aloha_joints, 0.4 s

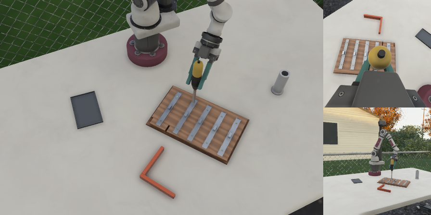R joints -32 18 130 -71 55 117, 337 36 155, 35 -50 -79, -81 -58 0, 33. Camera 942 -367 1071, -51 23 -83, 42 91 0
[-0.558, 0.306, 2.264, -1.242, 0.953, 2.049, 0.41]

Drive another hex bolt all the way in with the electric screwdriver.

[-0.557, 0.323, 2.270, -1.255, 0.936, 2.077, 0.00]
